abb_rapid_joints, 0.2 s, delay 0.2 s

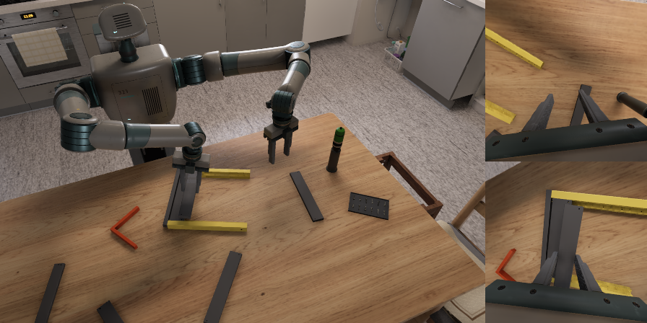R joints 109 -1 -109 100 -72 77 120, 479 83 89, -2 -15 -99, 42 90 -15, 43. L joints 113 72 -107 115 -82 92 -123, 498 442 141, 0 0 -100, -26 97 1, 64. Torso joints 581. Base. Camera 1378 -40 1114, -66 25 -71, 37 93 -2
T_ROB_R: MoveAbsJ [108.6,-1.4,-109.0,100.3,-72.3,76.8,119.8], vmax, fine, tool0;
T_ROB_R: g_MoveTo 43.3;
T_ROB_L: MoveAbsJ [112.8,72.1,-107.1,114.7,-82.1,91.6,-123.5], vmax, fine, tool0;
T_ROB_L: g_MoveTo 63.5;
Set_torso [580.5];
Set_base [0.0,0.0,0.0];

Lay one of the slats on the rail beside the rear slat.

T_ROB_R: MoveAbsJ [106.7,-5.3,-111.1,98.0,-73.3,74.6,121.2], vmax, fine, tool0;
T_ROB_R: g_MoveTo 33.5;
T_ROB_L: MoveAbsJ [113.0,72.0,-107.0,114.7,-81.9,91.7,-123.4], vmax, fine, tool0;
Set_torso [579.0];
